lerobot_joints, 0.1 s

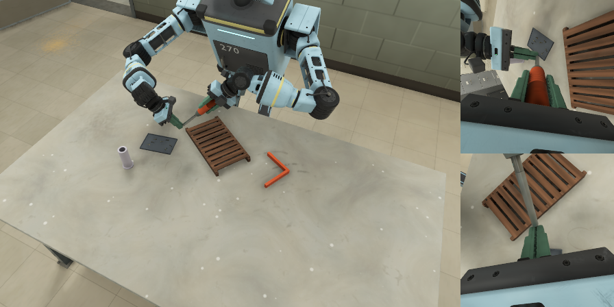R joints 87 33 -65 86 99 -84 112, 505 -99 138, -24 51 -82, 91 42 -1, 2. L joints 95 38 -72 123 -113 60 -71, 456 5 237, 30 -64 -71, -29 64 -71, 29. Torso joints 430. Base. Camera 1301 524 1118, -58 -28 -76, -43 90 0
{"right_j1.pos": 87.3, "right_j2.pos": 32.9, "right_j3.pos": -65.2, "right_j4.pos": 85.9, "right_j5.pos": 99.1, "right_j6.pos": -84.0, "right_j7.pos": 112.4, "right_grip.pos": 2, "left_j1.pos": 94.8, "left_j2.pos": 37.7, "left_j3.pos": -72.2, "left_j4.pos": 123.4, "left_j5.pos": -113.5, "left_j6.pos": 59.9, "left_j7.pos": -71.0, "left_grip.pos": 27, "t1.pos": 429.8, "forward.pos": 0.0, "left.pos": 0.0, "turn_left.pos": 0.0}

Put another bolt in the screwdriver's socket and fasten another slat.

{"right_j1.pos": 87.3, "right_j2.pos": 32.9, "right_j3.pos": -65.1, "right_j4.pos": 85.9, "right_j5.pos": 99.1, "right_j6.pos": -83.9, "right_j7.pos": 112.5, "right_grip.pos": 0, "left_j1.pos": 94.7, "left_j2.pos": 38.0, "left_j3.pos": -72.2, "left_j4.pos": 123.4, "left_j5.pos": -113.1, "left_j6.pos": 59.6, "left_j7.pos": -71.6, "left_grip.pos": 0, "t1.pos": 429.8, "forward.pos": 0.0, "left.pos": 0.0, "turn_left.pos": 0.0}
